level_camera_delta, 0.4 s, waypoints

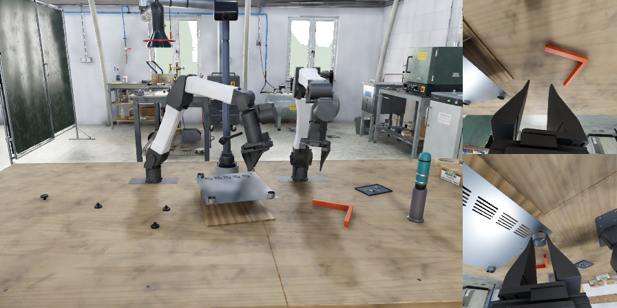R 70 396 1235, 26 96 -9, 34 0 94, 25. L 275 361 1125, -11 96 -24, 94 2 -34, 38. Camera 502, 0 27 96, 100 0 0

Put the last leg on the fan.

R500508502501503500499 L500500500500500500499
